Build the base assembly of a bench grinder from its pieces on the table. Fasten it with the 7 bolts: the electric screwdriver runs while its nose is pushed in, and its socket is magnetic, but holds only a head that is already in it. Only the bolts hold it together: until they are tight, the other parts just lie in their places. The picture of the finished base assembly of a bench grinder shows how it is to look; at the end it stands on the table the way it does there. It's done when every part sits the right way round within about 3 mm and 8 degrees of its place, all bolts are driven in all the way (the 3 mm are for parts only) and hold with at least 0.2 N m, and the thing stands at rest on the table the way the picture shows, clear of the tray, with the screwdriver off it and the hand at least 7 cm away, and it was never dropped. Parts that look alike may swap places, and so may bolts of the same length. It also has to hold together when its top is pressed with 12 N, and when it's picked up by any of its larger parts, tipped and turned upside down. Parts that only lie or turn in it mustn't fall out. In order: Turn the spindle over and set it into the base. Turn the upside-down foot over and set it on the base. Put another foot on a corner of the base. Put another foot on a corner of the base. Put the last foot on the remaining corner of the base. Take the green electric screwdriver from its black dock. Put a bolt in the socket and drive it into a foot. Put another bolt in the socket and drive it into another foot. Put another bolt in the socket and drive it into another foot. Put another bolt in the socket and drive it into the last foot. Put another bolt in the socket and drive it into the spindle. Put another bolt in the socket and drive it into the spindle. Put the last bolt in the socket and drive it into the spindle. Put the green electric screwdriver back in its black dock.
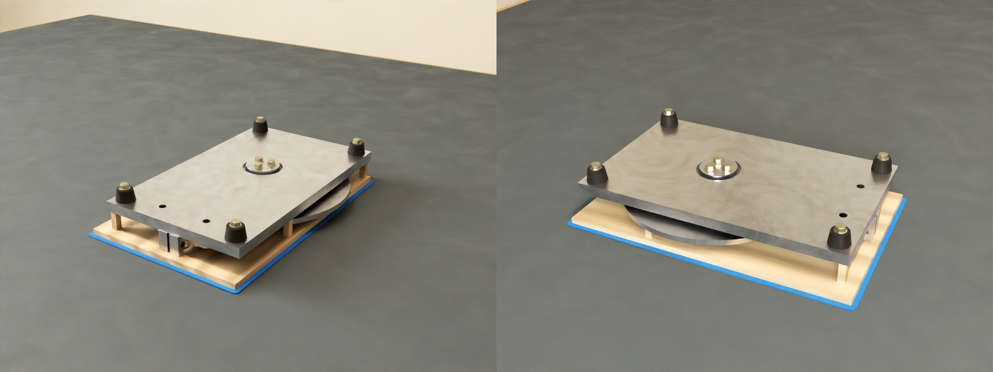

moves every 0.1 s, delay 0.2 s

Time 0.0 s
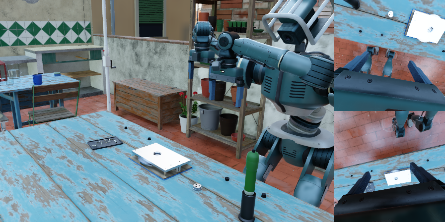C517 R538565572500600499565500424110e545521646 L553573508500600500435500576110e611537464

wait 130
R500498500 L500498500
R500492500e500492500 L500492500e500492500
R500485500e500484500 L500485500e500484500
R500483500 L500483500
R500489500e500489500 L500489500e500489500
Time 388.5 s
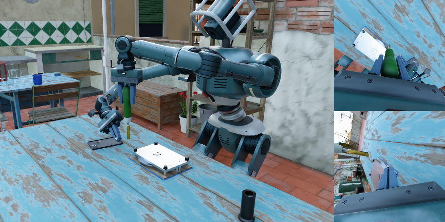C517 R451622537546547425426568498003e452576647 L463577519500600499406500533034e535537502

R513494485468488522500
R512495485469490521500
R513495483471492520500
R514496482476495516500
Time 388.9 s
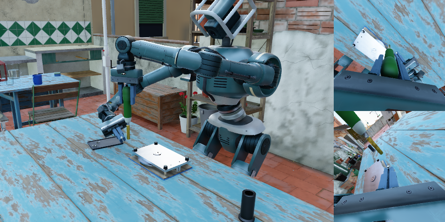C517 R456620531549526417414530459003e456587644 L463577519500600499406500533034e535537502

R513498482486498509500
R510500486
R505501492
L500499501
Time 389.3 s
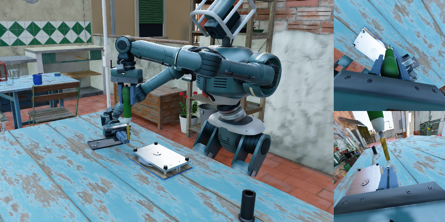C517 R461619523551513415414500449003e461597639 L463577519500600499406500533034e535537502

hold
hold
hold
hold
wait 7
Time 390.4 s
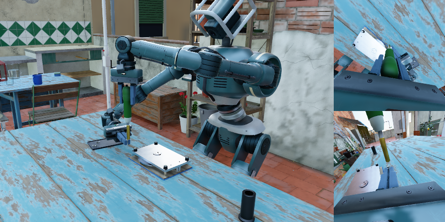C517 R461619522551513415414500449003e461597637 L463577519500600499406500533034e535537502

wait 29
R501499498
R502498495
R503497492
R504497491
R503498494
R501498498
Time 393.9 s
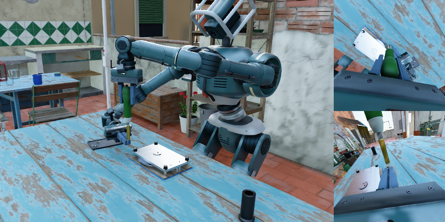C517 R462618520551513415414500449003e461597636 L463577519500600499406500533034e535537502

R501498500
R501498500
R501498501
R500498502
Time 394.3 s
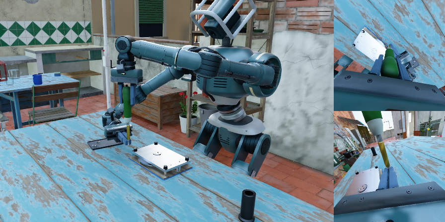C517 R463617518551513415414500449003e461597635 L463577519500600499406500533034e535537502

hold
R499500500
hold
R501499499
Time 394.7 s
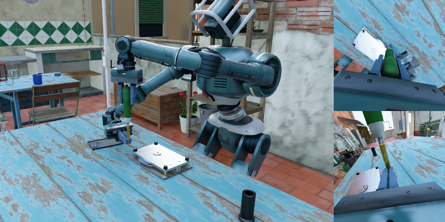C517 R463617519550513415414500449003e460597635 L463577519499600499406500533034e535537502

hold
R502498501
R501498501
R500497500
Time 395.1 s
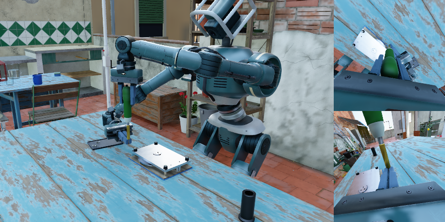C517 R463617518551513415414500449003e460597635 L463577519500600499406500533034e535537502

R499497499
R500496499
R501496500
hold
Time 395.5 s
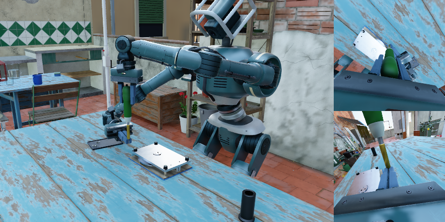C517 R463616518550514415414500449003e460596635 L463577519500600499406500533034e535537502

R501496501
hold
R500498500
hold
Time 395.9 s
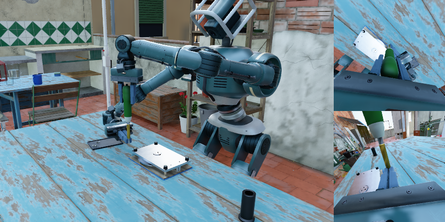C517 R463616519550514415414500449003e460596636 L463577519500600499406500533034e535537503

R500499500
R500499500
hold
hold
hold
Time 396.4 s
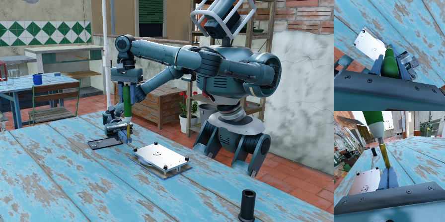C517 R463616518550514415414500449003e460596635 L463577519500600499406500533034e535537503

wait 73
R500499500499499500514
R500499500499499500512
hold
R500499500
hold
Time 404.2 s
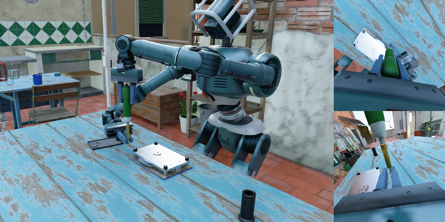C517 R463616519551513415414500448012e460596635 L463577519499600498406500533034e535537502

R497499504
R493498511500501500509
R484500521508501500500
R476509531520502501500
R469513537530504502500 L504499502
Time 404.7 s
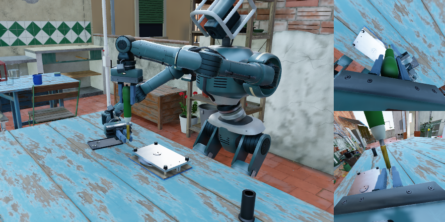C517 R463615520551513415414500449015e460596637 L463577519499600499406500533034e535537502

R467516540536507503500 L509501504
R465517542538510504500 L518504508
R464517543539512505500e489459507 L528507512
R464516543539514507500 L535509516
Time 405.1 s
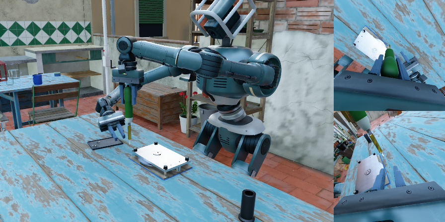C517 R451620536545546424411518458024e454581646 L465578520500600499406500533034e536537500

R465513542537516509500 L539510518
R464513543536518510500 L537512517
R462513543535519512500 L530514513
R464515540532518513500 L519515509500500499500
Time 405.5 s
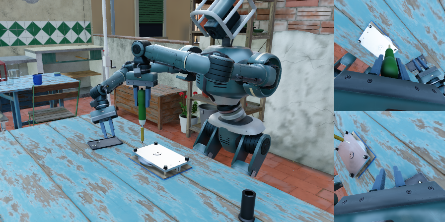C517 R436626554528584453404526490024e450566648 L479582525499600498406500533034e544540490

R468516536527517514500 L508515505
R479517526518512510500 L502511502
R491518511509505505500
R499515502 L500500500
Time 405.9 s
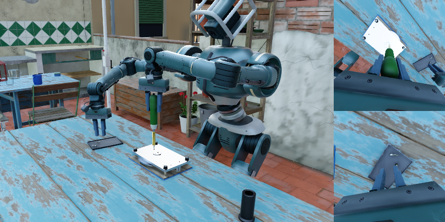C517 R422632572504600493403506525024e449561644 L488589529500600498406500533034e548543485

hold
R501502500
hold
hold
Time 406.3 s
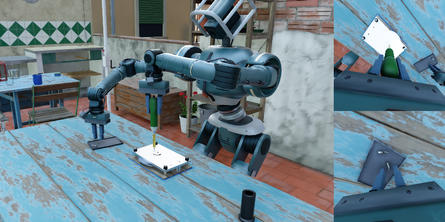C517 R419638576500600501405500530024e449562641 L488590529500600498406500533034e548544485

hold
hold
hold
hold
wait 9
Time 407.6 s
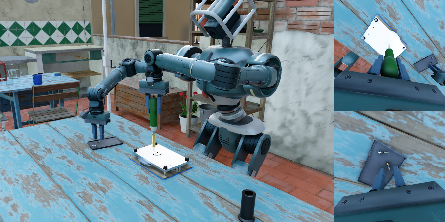C517 R419638575500600501404500529024e449562641 L488590529500600498406500533034e548544485

hold
hold
hold
hold
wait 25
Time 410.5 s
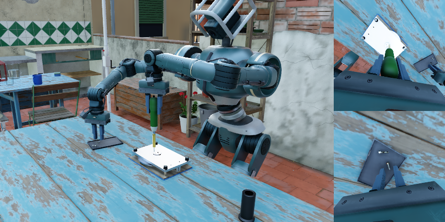C517 R419638575500600501404500529024e449562641 L488590529500600498406500533034e548544485

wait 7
R500501500500500500488
R500503499
R500505498
R501505498500499500500
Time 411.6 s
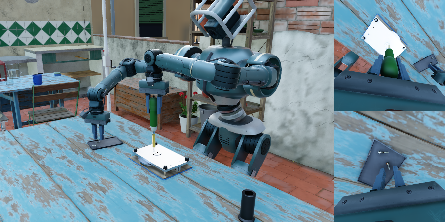C517 R419638575500600501404500529018e449562641 L488590529500600498406500533034e548544485

R501505499
R500504500
R500503500
R501502499
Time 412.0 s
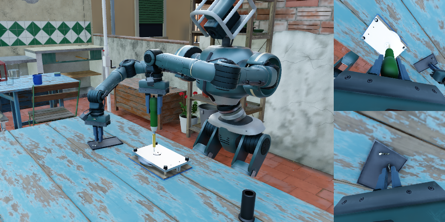C517 R420640575500600501404500529012e448563640 L488590529500600498406500533034e548544485

R501502499
hold
R500500501499500500496 L501500501
L503502503
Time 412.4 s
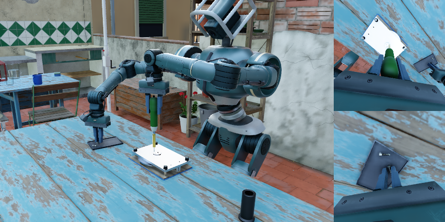C517 R420641574500600501404500529012e448564640 L488590529500600498406500533034e548544485

R500500499500500500500 L504503504500500501500
R499502497 L503503503
R499502496 L501503501
L500503500
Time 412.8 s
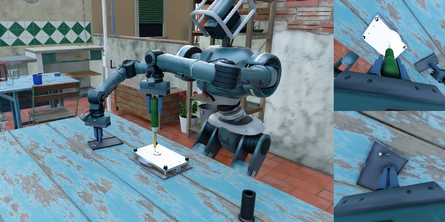C517 R420641574500600500404500529005e449564640 L489591530499600498406500533034e548544485

R500500499500500500495 L499502500
L500502500
L500503501
hold
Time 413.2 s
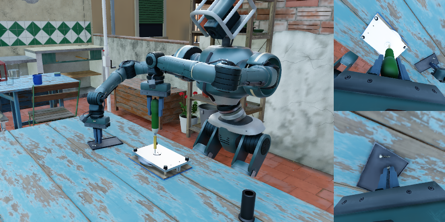C517 R419642573500600500404500529004e448564639 L489592530499600498406500533034e548545485

L500502500
hold
hold
hold
hold
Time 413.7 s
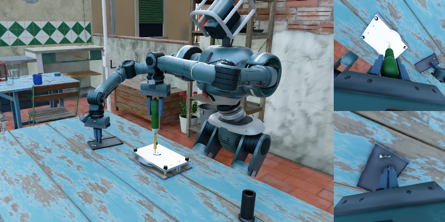C517 R419642573500600500404500529003e448564639 L489593530499600498406500533034e548545485

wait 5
L500503500
L501504500
hold
L501504500
L500504501
L499505502
L499505501
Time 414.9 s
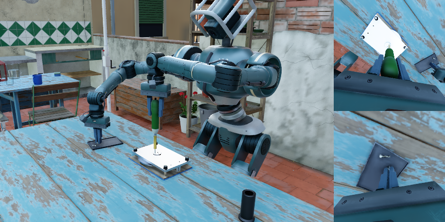C517 R419642573500600500404500529003e448564639 L489593530499600498406499533034e548545485

L499504499
L501504497
L502505497
L503505499
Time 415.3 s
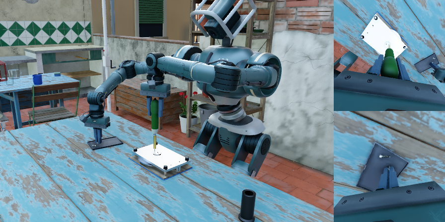C517 R419642573500600500404500529003e448564639 L489593531498600498406499533034e548545485

L503505501
L501505502
L499505502
L499501501
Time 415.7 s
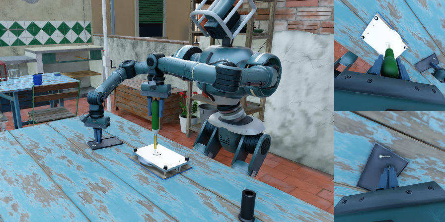C517 R419642573500600500404500529003e448564639 L490593530498600498406499533033e549545484

L500501500
L500501499
hold
hold
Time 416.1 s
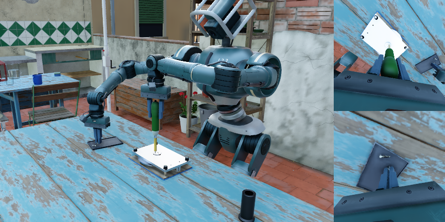C517 R419642573500600500404500529003e448564639 L489595531499600498406500533034e548546485

hold
Le499506500
hold
L500501500
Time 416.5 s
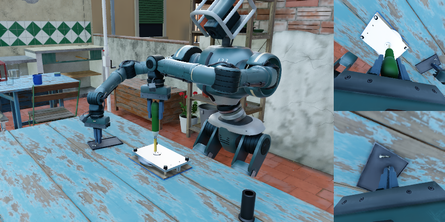C517 R419642573500600500404500529003e448564639 L489596530499600498406500533034e548547484

L500504500
L500505500
L500506500
hold
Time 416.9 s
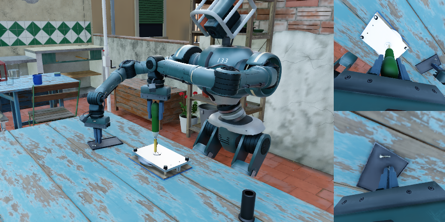C517 R419642573500600500404500529003e448564639 L489596530499600498406500533034e548548484

hold
hold
L500504500
hold
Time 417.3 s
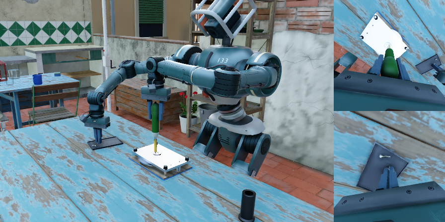C517 R419642573500600500404500529003e448564639 L489597530499600498406500533034e548549484

L500505500
hold
hold
hold
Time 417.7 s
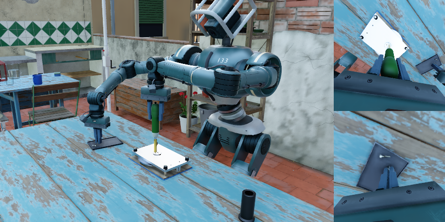C517 R419642573500600500404500529003e448564639 L489597530499600498406500533034e548549484

hold
L500504499
L500505499
hold
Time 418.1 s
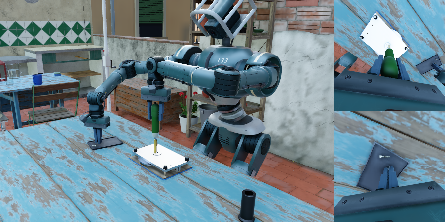C517 R419642573500600500404500529003e448564639 L489597530499600498406500533034e548549484

hold
L500504500
hold
L500505500
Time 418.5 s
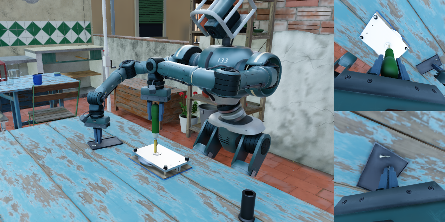C517 R419642573500600500404500529003e448564639 L489597530499600499406500533034e548549484

hold
hold
hold
hold
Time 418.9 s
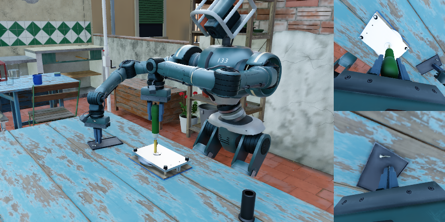C517 R419642573500600500404500529003e448564639 L489598530499600498406500533034e548549484

L500505500
hold
hold
hold
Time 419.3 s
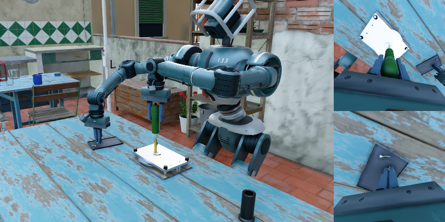C517 R419642573500600500404500529003e448564639 L489598530499600498406500533034e548549484

L500505500
hold
hold
hold
